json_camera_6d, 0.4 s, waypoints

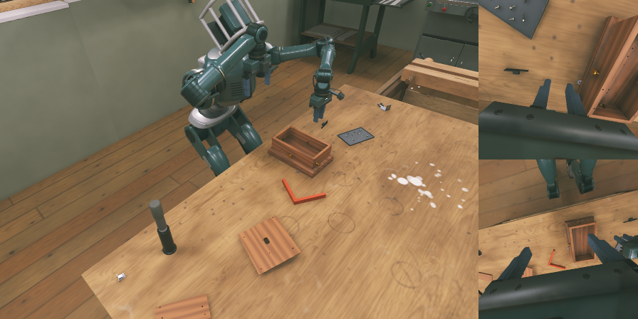R 72 -287 1211, 5 76 65, 69 -49 53, 110. L 368 -194 1420, 5 77 64, -72 47 -51, 30. Base. Camera 905, -5 -76 -65
{"right": {"position": [0.072, -0.287, 1.211], "rotation": [-0.726, -0.417, 0.547, 0.687, -0.494, 0.533], "gripper": 0.110}, "left": {"position": [0.368, -0.194, 1.420], "rotation": [0.697, 0.435, -0.571, -0.716, 0.475, -0.512], "gripper": 0.030}, "base": [0.000, 0.000, 0.000]}

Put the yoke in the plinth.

{"right": {"position": [0.072, -0.287, 1.212], "rotation": [-0.726, -0.417, 0.547, 0.687, -0.494, 0.534], "gripper": 0.110}, "left": {"position": [0.368, -0.194, 1.420], "rotation": [0.697, 0.434, -0.570, -0.715, 0.474, -0.513], "gripper": 0.030}, "base": [0.000, 0.066, 0.001]}
